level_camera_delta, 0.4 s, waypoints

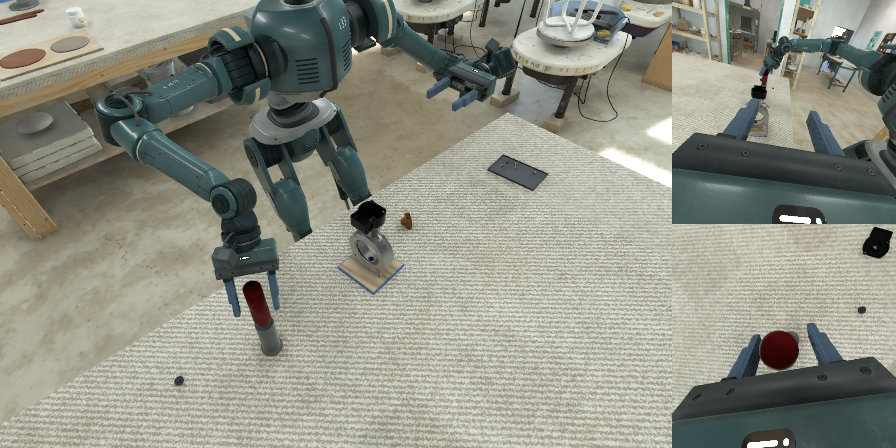R -183 660 419, 9 87 -49, -98 0 -18, 63. L 228 520 883, -78 9 -62, -62 0 78, 68. Base. Camera 836, -4 73 69, 100 5 0

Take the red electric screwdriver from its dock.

R501506497500500500500 L500500500 B500500500
